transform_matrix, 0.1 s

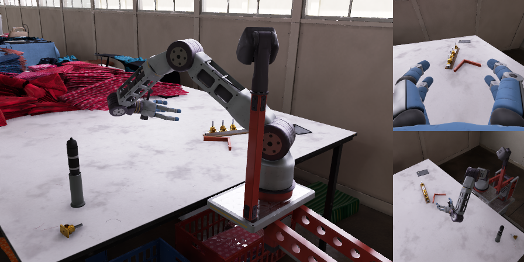R 868 24 193, -15 -96 -24, -98 17 -5, 110, tips 18 -63 147, 18 63 147, -18 63 147, -18 -63 147. Base. Camera -368 961 635, 71 -63 -33, -66 -75 2
matrix: -0.089 -0.984 -0.154 0.868 -0.226 0.171 -0.959 0.024 0.970 -0.051 -0.237 0.193; gripper: 0.110; thumb: 0.018 -0.063 0.147; index: 0.018 0.063 0.147; middle: -0.018 0.063 0.147; ring: -0.018 -0.063 0.147
base: 0.000 0.000 0.000

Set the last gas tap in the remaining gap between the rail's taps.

matrix: -0.191 -0.970 -0.149 0.867 -0.248 0.194 -0.949 0.031 0.950 -0.144 -0.278 0.240; gripper: 0.096; thumb: 0.018 -0.057 0.147; index: 0.018 0.053 0.147; middle: -0.018 0.052 0.146; ring: -0.018 -0.052 0.146
